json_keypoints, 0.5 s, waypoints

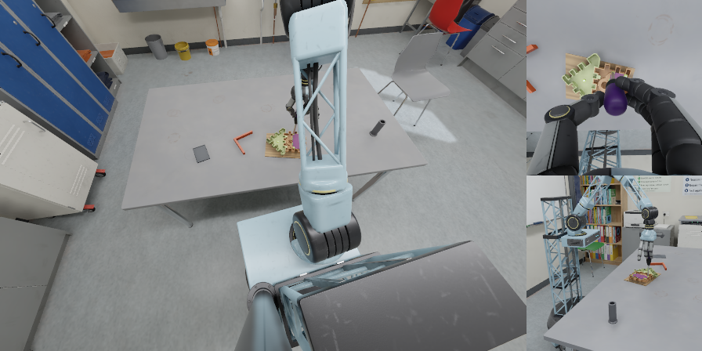R 679 -198 201, -1 -1 -100, -17 -99 1, 26, tips 0 -25 175, 30 10 177, 0 25 177, -30 95 176. Base. Camera 2 185 877, 47 -13 -88, -26 -96 0
{"arm": {"points": [680.9, -196.7, 321.0, 683.4, -175.0, 200.7, 675.6, -220.7, 201.2], "thumb": [0.0, -25.1, 174.9], "index": [30.3, 9.9, 177.3], "middle": [0.0, 24.6, 176.7], "ring": [-30.3, 94.7, 176.0]}, "base": [0.0, 0.0, 0.000]}

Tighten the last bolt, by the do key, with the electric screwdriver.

{"arm": {"points": [681.1, -195.5, 316.3, 681.9, -180.5, 196.2, 676.4, -212.5, 196.6], "thumb": [0.0, -2.7, 166.4], "index": [30.3, -4.1, 170.7], "middle": [0.0, 2.6, 168.2], "ring": [-30.3, 94.5, 176.1]}}
